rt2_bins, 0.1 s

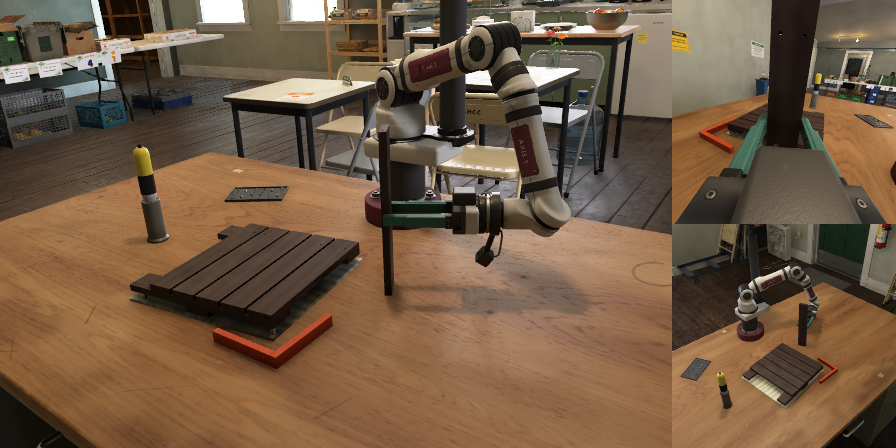R 295 168 142, 47 -88 0, -88 -47 0, 47. Camera 1049 673 506, -71 -59 -38, -62 78 -7

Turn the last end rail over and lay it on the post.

0 128 127 132 130 129 126 137
